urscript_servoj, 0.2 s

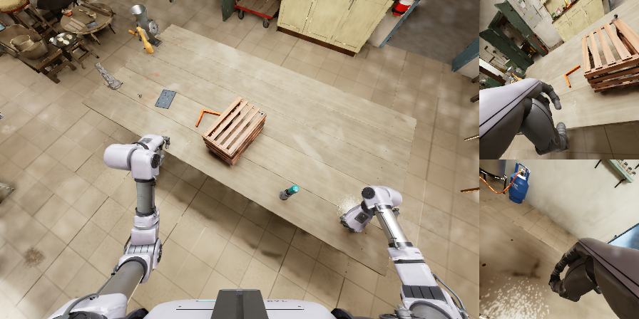R joints -14 47 90 69 -106 -144, 209 -505 57, 0 0 -100, -81 58 0, 0, tips 15 35 124, 21 54 125, 5 45 63, -12 43 56, -28 40 51. L joints 8 14 118 14 -88 0, 494 322 239, 0 4 -100, -99 11 0, 13, tips 16 -26 108, 23 -66 110, 5 -44 74, -11 -40 66, -27 -38 59. Torso joints 702. Base. Head 0 69. Camera 216 0 869, 36 0 -93, 0 -100 0
servoj([-0.2428, 0.8187, 1.5704, 1.1987, -1.8553, -2.5076]) # right
rq_move(255) # right
set_thumb([0.015, 0.035, 0.124]) # right
set_index([0.021, 0.054, 0.125]) # right
set_middle([0.005, 0.045, 0.063]) # right
set_ring([-0.012, 0.043, 0.056]) # right
set_little([-0.028, 0.040, 0.051]) # right
servoj([0.1397, 0.2492, 2.0612, 0.2527, -1.5369, 0.0049]) # left
rq_move(219) # left
set_thumb([0.016, -0.026, 0.108]) # left
set_index([0.023, -0.066, 0.110]) # left
set_middle([0.005, -0.044, 0.074]) # left
set_ring([-0.011, -0.040, 0.066]) # left
set_little([-0.027, -0.038, 0.059]) # left
set_torso([0.702])
set_base([0.000, 0.000, 0.0000])
set_head([-0.0006, 1.2015])

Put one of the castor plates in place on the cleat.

servoj([-0.2172, 0.8138, 1.5984, 1.2156, -1.8477, -2.4052]) # right
set_thumb([0.016, 0.045, 0.120]) # right
set_index([0.020, 0.044, 0.121]) # right
set_middle([0.005, 0.045, 0.062]) # right
set_little([-0.027, 0.040, 0.051]) # right
rq_move(218) # left
set_index([0.023, -0.067, 0.109]) # left
set_ring([-0.011, -0.040, 0.065]) # left
set_base([0.000, 0.000, -0.0002])
